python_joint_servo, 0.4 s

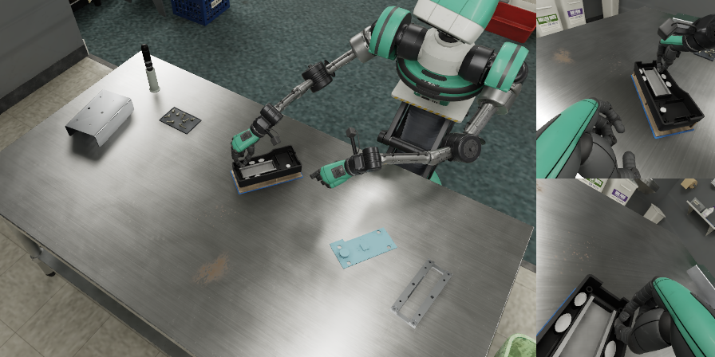R joints 45 40 -17 76 16 -73 43, 643 -457 64, 6 -3 -100, 79 -61 7, 0, tips 15 38 124, 16 57 125, 7 44 69, -10 40 62, -21 40 56. L joints 68 -2 -48 59 66 -67 22, 564 -168 123, -43 -43 -79, -82 55 15, 16, tips 17 -25 107, 17 -69 108, 6 -43 74, -9 -40 66, -22 -39 60. Torso joints 210. Base. Camera 1529 248 1349, -53 -35 -77, -55 83 -1
right.servo_j([0.785, 0.689, -0.295, 1.330, 0.286, -1.267, 0.746])
right.gripper.move(0.000)
right.move_thumb(0.015, 0.038, 0.124)
right.move_index(0.016, 0.057, 0.125)
right.move_middle(0.007, 0.044, 0.069)
right.move_ring(-0.010, 0.040, 0.062)
right.move_little(-0.021, 0.040, 0.056)
left.servo_j([1.192, -0.032, -0.846, 1.029, 1.153, -1.178, 0.377])
left.gripper.move(0.016)
left.move_thumb(0.017, -0.025, 0.107)
left.move_index(0.017, -0.069, 0.108)
left.move_middle(0.006, -0.043, 0.074)
left.move_ring(-0.009, -0.040, 0.066)
left.move_little(-0.022, -0.039, 0.060)
torso.move(0.210)
base.move(0.000, 0.000, 0.000)

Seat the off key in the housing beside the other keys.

right.servo_j([0.802, 0.695, -0.290, 1.344, 0.294, -1.298, 0.736])
right.gripper.move(0.003)
right.move_thumb(0.015, 0.033, 0.124)
right.move_index(0.016, 0.061, 0.125)
right.move_middle(0.007, 0.044, 0.071)
right.move_ring(-0.010, 0.040, 0.064)
right.move_little(-0.021, 0.039, 0.059)
left.servo_j([1.192, -0.031, -0.846, 1.030, 1.153, -1.178, 0.378])
left.move_index(0.017, -0.068, 0.108)
left.move_ring(-0.010, -0.040, 0.066)
left.move_little(-0.021, -0.039, 0.060)
